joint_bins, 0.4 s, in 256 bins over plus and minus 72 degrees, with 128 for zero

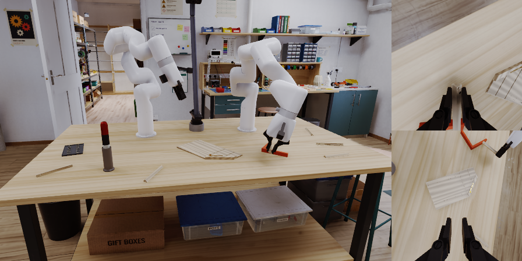R joints 45 -35 -22 141 8 59 -82, 378 -147 1059, 7 40 -91, 97 20 16, 18. L joints 31 30 -32 105 40 59 -49, 596 236 847, -8 -31 -95, -44 -84 31, 16. Camera 1562 -283 1245, -94 17 -30, 17 98 0

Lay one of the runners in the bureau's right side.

124 132 127 135 150 113 157 53 131 120 127 138 140 133 171 39
